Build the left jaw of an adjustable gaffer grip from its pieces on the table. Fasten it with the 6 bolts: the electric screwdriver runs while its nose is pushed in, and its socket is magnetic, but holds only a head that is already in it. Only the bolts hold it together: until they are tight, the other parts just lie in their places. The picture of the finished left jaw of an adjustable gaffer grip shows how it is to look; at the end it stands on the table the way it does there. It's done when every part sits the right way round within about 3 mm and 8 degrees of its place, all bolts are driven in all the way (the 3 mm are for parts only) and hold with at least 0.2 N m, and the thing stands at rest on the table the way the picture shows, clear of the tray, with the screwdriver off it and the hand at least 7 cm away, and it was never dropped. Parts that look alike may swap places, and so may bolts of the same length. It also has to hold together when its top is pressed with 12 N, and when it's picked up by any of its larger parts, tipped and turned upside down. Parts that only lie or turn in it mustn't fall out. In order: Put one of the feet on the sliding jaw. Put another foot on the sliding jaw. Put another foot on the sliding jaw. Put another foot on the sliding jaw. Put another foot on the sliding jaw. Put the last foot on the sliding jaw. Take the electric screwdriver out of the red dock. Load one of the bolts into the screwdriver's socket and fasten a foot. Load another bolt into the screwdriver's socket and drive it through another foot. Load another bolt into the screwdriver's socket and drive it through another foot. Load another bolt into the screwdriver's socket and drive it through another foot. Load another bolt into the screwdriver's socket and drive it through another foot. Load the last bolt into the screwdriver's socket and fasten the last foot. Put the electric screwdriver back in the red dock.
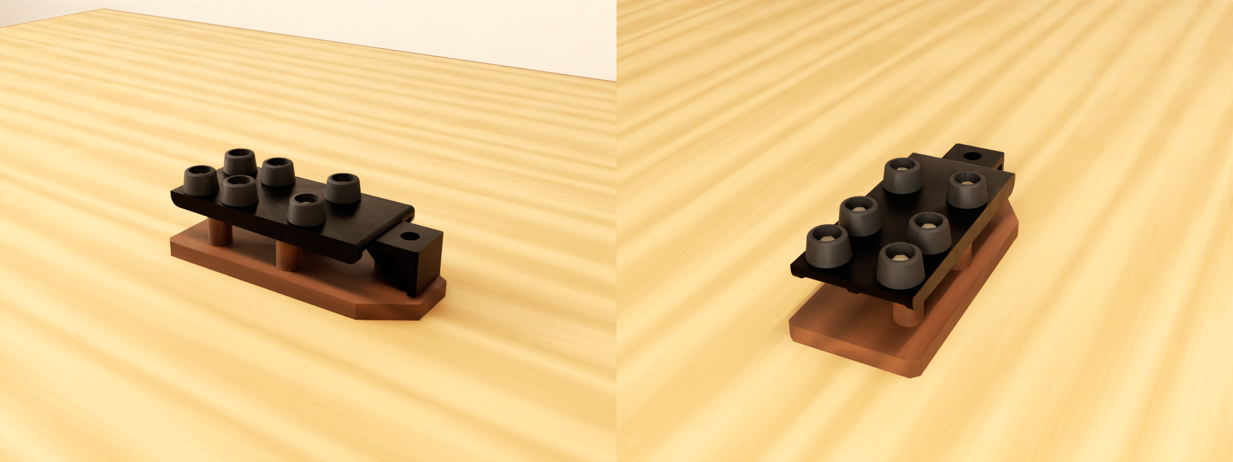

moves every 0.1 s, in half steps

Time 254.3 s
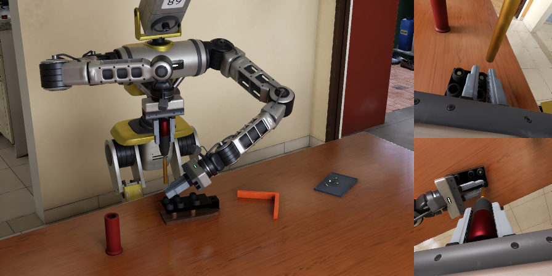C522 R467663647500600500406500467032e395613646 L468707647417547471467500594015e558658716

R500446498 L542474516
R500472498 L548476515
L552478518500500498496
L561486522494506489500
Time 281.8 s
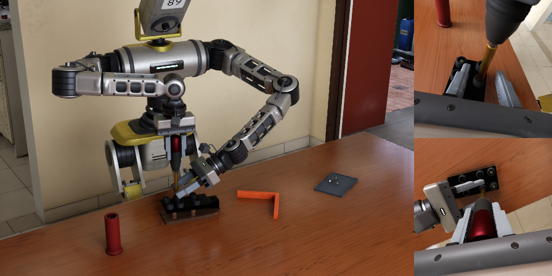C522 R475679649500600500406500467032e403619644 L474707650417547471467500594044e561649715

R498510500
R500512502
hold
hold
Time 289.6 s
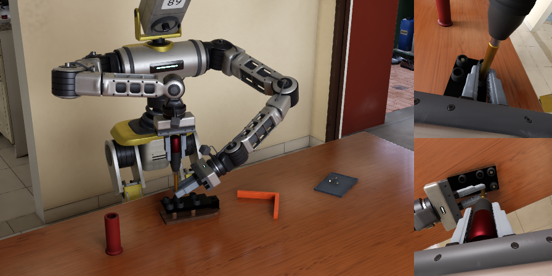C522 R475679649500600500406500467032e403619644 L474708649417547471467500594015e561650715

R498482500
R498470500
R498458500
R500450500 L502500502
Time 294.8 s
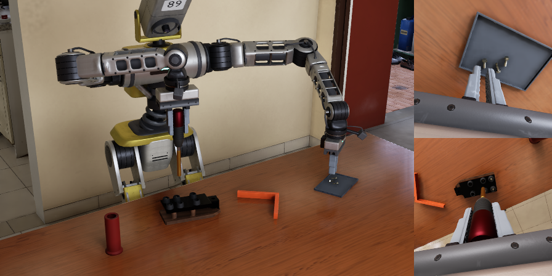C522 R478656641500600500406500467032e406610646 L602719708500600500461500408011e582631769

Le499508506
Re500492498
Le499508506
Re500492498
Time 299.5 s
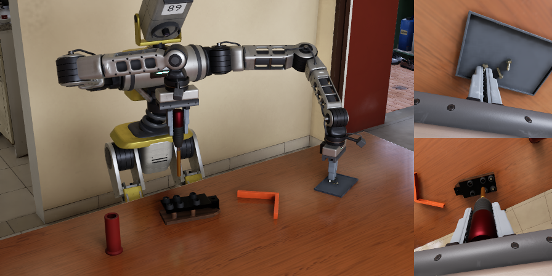C522 R478656641500600500406500467032e407612647 L602724708500600500452500412003e582635768

hold
hold
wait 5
L500502500500500500509
L500494500
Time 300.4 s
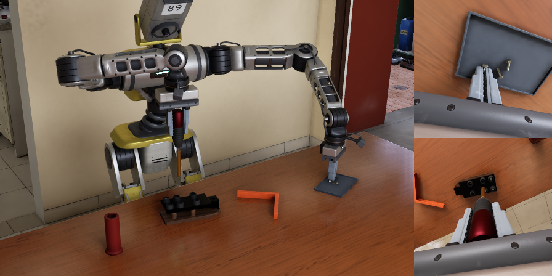C522 R478656641500600500406500467032e407612647 L602724708500600500452500412003e582635768

L500478500e499502514
L494460499500500500509
L486450497
L472452484497512506500
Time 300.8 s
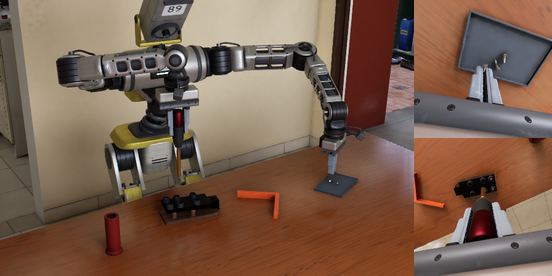C522 R478656641500600500406500467032e407612647 L601717707500600500452500412003e582635772

L458460474493528517500
L442462464489542524500
L424458459484550528500
L415458455480552529500
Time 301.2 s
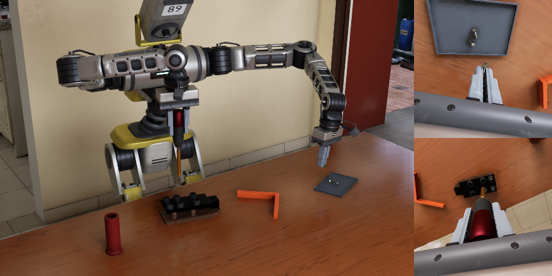C522 R478656641500600500406500467032e407612647 L589708700484599494431484430003e582634771

L413460453476550528500
L414462451472548527500
L410466448471548525500
L410472448469548525500
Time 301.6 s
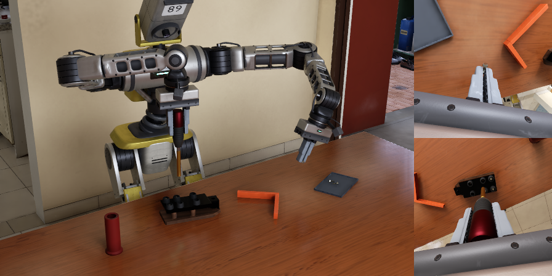C522 R478656641500600500406500467032e407612647 L570700690461591486416459465003e582634767

L414480449465546524500e500504467
L416484451461544523500
L414486451459542521500
L412490450457540520500
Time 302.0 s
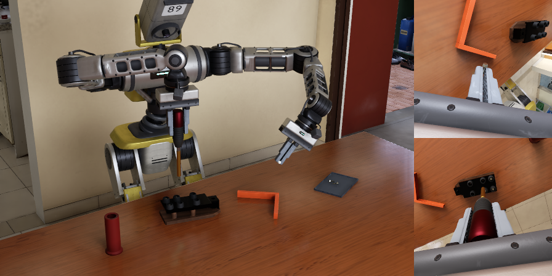C522 R478656641500600500406500467032e407612647 L551696679441578479420441507003e582636760

L414494451455538520500
L414498451451534519500
L416498451450532519500
L413500453450530517500
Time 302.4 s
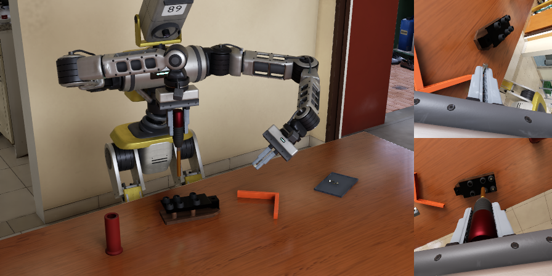C522 R478656641500600500406500467032e407612647 L532695668424560474436441549003e581644752

L412500450448526516500e484544454
L410500448446524516500
L411500446446522514500
L410502448444518514500
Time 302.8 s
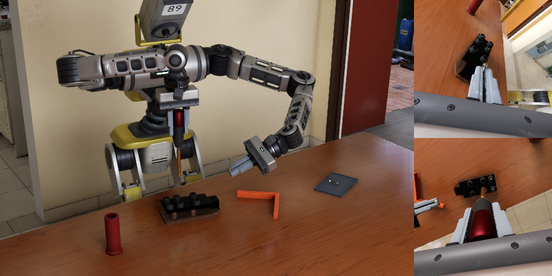C522 R478656641500600500406500467032e407612647 L512695657413539470455459579003e576655741

L413502446442514515500
L422502452444512516500
L432504462447510512500
L439504470460506508500
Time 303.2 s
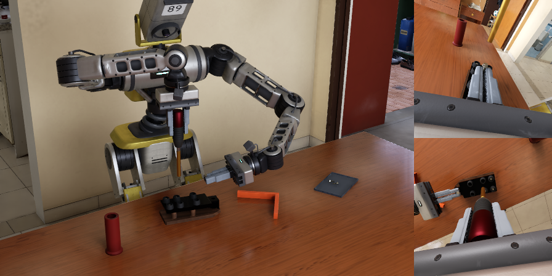C522 R478656641500600500406500467032e407612647 L495696647407516468466492594003e566671732

L440504474479502504500
L441504476
L443504481e475504471
L454504485
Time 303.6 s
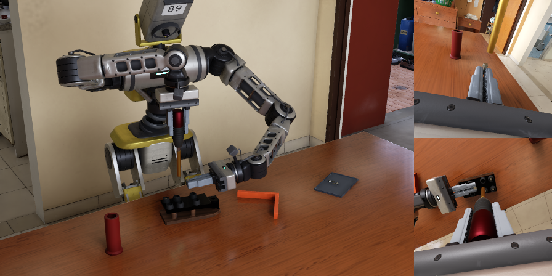C522 R478656641500600500406500467032e407612647 L482697642406511468467500595003e558675726

L469504490
L483502495
hold
hold
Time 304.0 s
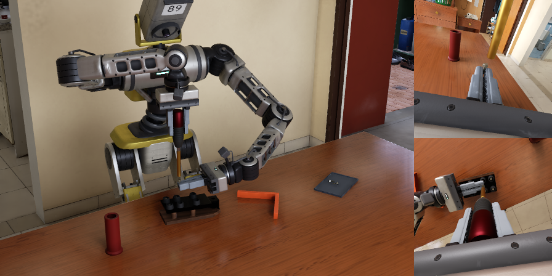C522 R478656641500600500406500467032e407612647 L477697640406511467467500594003e556676723

hold
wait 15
R500502498
R501506496
R501508496
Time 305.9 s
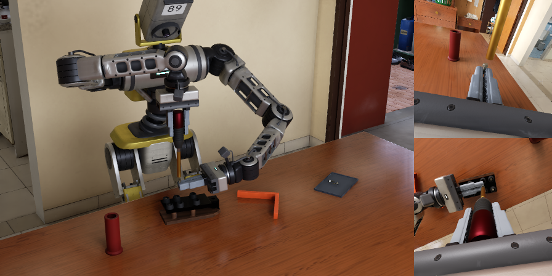C522 R478657640500600500406500467032e407612647 L477697640406511467467500594003e556676723

R499508496
R498506498
R498506500
R500506500
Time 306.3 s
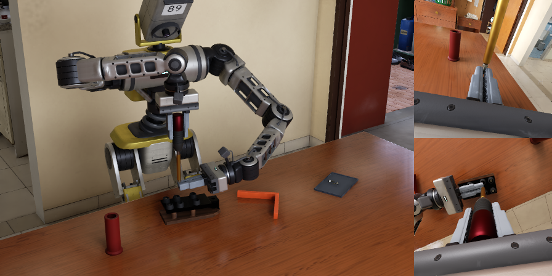C522 R478659640500600500406500467032e406613646 L477697640406511467467500594003e556676723

R500506500
R502508502
R500510502
R500510500 L500496500498500502509
